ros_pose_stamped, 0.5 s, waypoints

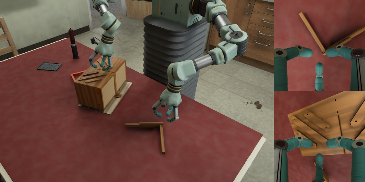R 620 -48 216, 30 -13 -95, -86 40 -33, 35, tips 0 -25 132, 22 13 133, -22 13 133. L 589 365 106, 24 -3 -97, 64 -75 18, 34, tips 0 25 133, 22 -12 132, -22 -13 133. Base. Camera 1219 777 835, -58 -54 -61, -68 73 -1
right_pose: {position: {x: 0.6198, y: -0.0480, z: 0.2162}, orientation: {x: -0.530, y: 0.832, z: -0.138, w: 0.091}}
right_gripper: {position: 0.0345}
right_thumb: {thumb_x: 0.0000, thumb_y: -0.0251, thumb_z: 0.1324}
right_index: {index_x: 0.0222, index_y: 0.0127, index_z: 0.1328}
right_middle: {middle_x: -0.0216, middle_y: 0.0126, middle_z: 0.1327}
left_pose: {position: {x: 0.5895, y: 0.3652, z: 0.1056}, orientation: {x: 0.928, y: 0.351, z: 0.106, w: 0.058}}
left_gripper: {position: 0.0341}
left_thumb: {thumb_x: 0.0000, thumb_y: 0.0250, thumb_z: 0.1327}
left_index: {index_x: 0.0216, index_y: -0.0120, index_z: 0.1322}
left_middle: {middle_x: -0.0219, middle_y: -0.0128, middle_z: 0.1331}
base: {forward: 0.0000, left: 0.0000, turn_left: 0.000}

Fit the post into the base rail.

right_pose: {position: {x: 0.6198, y: -0.0475, z: 0.2155}, orientation: {x: -0.527, y: 0.833, z: -0.139, w: 0.089}}
right_gripper: {position: 0.0352}
right_index: {index_x: 0.0223, index_y: 0.0131, index_z: 0.1325}
right_middle: {middle_x: -0.0216, middle_y: 0.0127, middle_z: 0.1328}
left_pose: {position: {x: 0.6186, y: 0.3806, z: 0.0151}, orientation: {x: 0.927, y: 0.354, z: 0.105, w: 0.061}}
left_gripper: {position: 0.0332}
left_thumb: {thumb_x: 0.0000, thumb_y: 0.0240, thumb_z: 0.1327}
left_index: {index_x: 0.0206, index_y: -0.0121, index_z: 0.1327}
left_middle: {middle_x: -0.0217, middle_y: -0.0126, middle_z: 0.1330}
base: {forward: 0.0000, left: 0.0005, turn_left: 0.000}
